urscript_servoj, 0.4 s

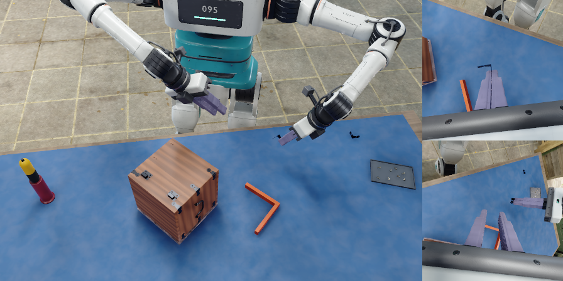R joints 119 20 -121 98 -26 47 54, 392 70 275, -22 58 -79, 25 81 53, 26. L joints 87 74 -98 105 -66 76 -105, 370 288 148, -18 -43 -88, -78 61 -14, 0. Torso joints 381. Base. Camera 1166 181 1091, -62 -11 -78, -17 98 1
servoj([2.0748, 0.3430, -2.1088, 1.7020, -0.4525, 0.8135, 0.9504]) # right
rq_move(203) # right
servoj([1.5108, 1.2965, -1.7174, 1.8374, -1.1532, 1.3228, -1.8273]) # left
rq_move(255) # left
set_torso([0.381])
set_base([0.000, 0.000, 0.0000])

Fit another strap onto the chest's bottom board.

servoj([2.0757, 0.3266, -2.1277, 1.7087, -0.4367, 0.7826, 0.9382]) # right
servoj([1.5613, 1.2079, -1.7656, 1.8265, -0.8709, 1.2259, -1.4329]) # left
set_base([0.000, 0.000, 0.0003])
